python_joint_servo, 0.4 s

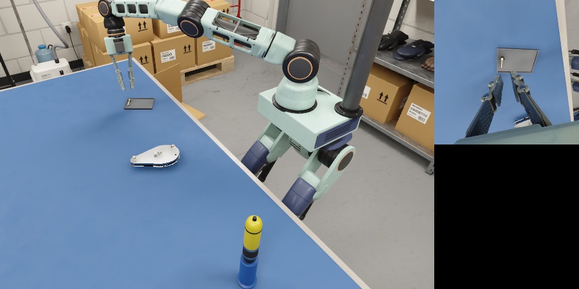R joints 50 71 -26 30 36 95 40, 434 -502 92, 6 29 -95, -97 23 1, 21. Torso joints 280. Camera 769 656 752, -42 -64 -64, -84 54 1
arm.servo_j([0.874, 1.248, -0.456, 0.518, 0.629, 1.662, 0.706])
arm.gripper.move(0.021)
torso.move(0.280)

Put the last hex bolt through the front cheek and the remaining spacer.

arm.servo_j([0.957, 1.312, -0.403, 0.501, 0.733, 1.619, 0.919])
